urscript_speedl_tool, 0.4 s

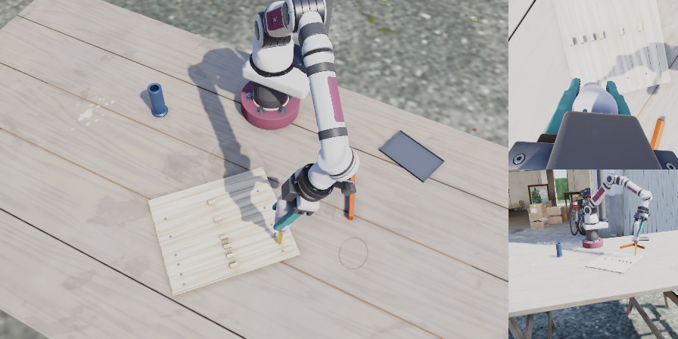R 53 928 500, -39 92 5, -3 -6 100, 35. Camera 1091, 0 83 56, 100 0 0

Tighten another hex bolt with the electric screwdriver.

speedl(in_tool([0.003, 0.027, 0.004, -0.02, -0.05, 0.43]), a=5)
rq_move(173)
